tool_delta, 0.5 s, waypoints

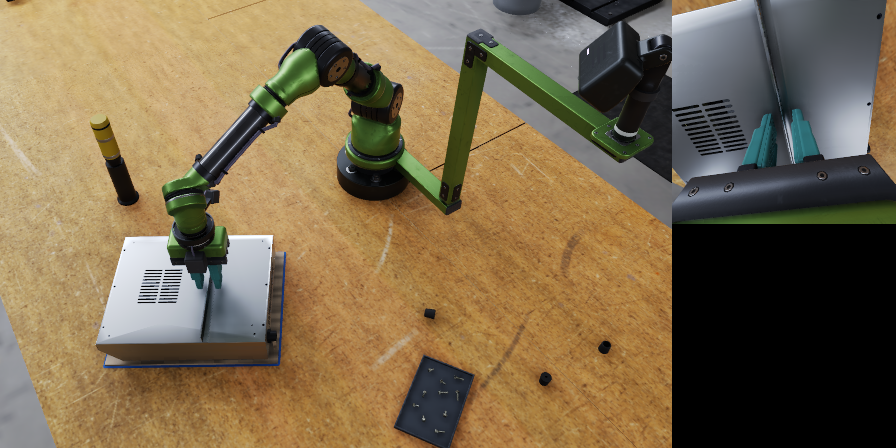R -239 910 660, 1 100 0, 100 -1 1, 22. Camera 997, 0 75 66, 100 1 0

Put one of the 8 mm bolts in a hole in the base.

R493522471502501502500
